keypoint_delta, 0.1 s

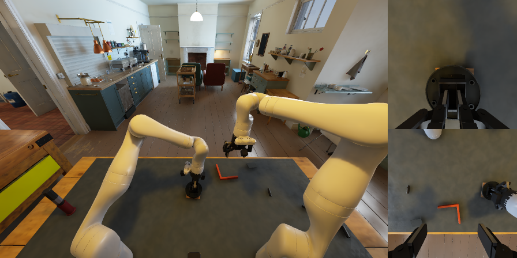R 228 524 497, 0 100 0, -100 0 0, 85. L 3 779 470, -11 99 -13, 7 13 99, 14. Camera 843, 0 58 82, 100 0 0

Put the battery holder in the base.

R500500500 L491501491515499502517506530
